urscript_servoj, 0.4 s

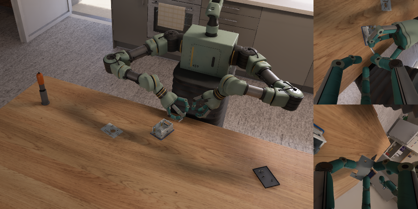R joints 76 45 -85 124 -99 47 147, 401 2 130, 0 79 -61, -6 61 79, 41, tips 0 -32 134, 22 14 132, -22 15 132. L joints 88 46 -78 124 -100 78 -34, 404 66 185, -1 -56 -83, 3 -83 56, 24, tips 0 21 146, 17 -9 145, -17 -10 145. Torso joints 276. Base. Camera 1614 310 1158, -74 -28 -61, -39 92 4
servoj([1.3286, 0.7799, -1.4846, 2.1616, -1.7343, 0.8274, 2.5576]) # right
rq_move(181) # right
set_thumb([0.000, -0.032, 0.134]) # right
set_index([0.022, 0.014, 0.132]) # right
set_middle([-0.022, 0.015, 0.132]) # right
servoj([1.5320, 0.8025, -1.3615, 2.1644, -1.7538, 1.3681, -0.5869]) # left
rq_move(212) # left
set_thumb([0.000, 0.021, 0.146]) # left
set_index([0.017, -0.009, 0.145]) # left
set_middle([-0.017, -0.010, 0.145]) # left
set_torso([0.276])
set_base([0.000, 0.000, 0.0000])

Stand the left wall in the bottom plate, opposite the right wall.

servoj([1.2906, 0.7261, -1.4698, 2.1604, -1.8024, 0.7807, 2.6959]) # right
rq_move(207) # right
set_thumb([0.000, -0.024, 0.130]) # right
set_index([0.022, 0.009, 0.131]) # right
set_middle([-0.022, 0.009, 0.131]) # right
servoj([1.5315, 0.8028, -1.3616, 2.1650, -1.7543, 1.3678, -0.5859]) # left
rq_move(201) # left
set_thumb([0.000, 0.023, 0.147]) # left
set_index([0.020, -0.011, 0.147]) # left
set_middle([-0.020, -0.012, 0.146]) # left
set_base([0.000, 0.000, -0.0001])
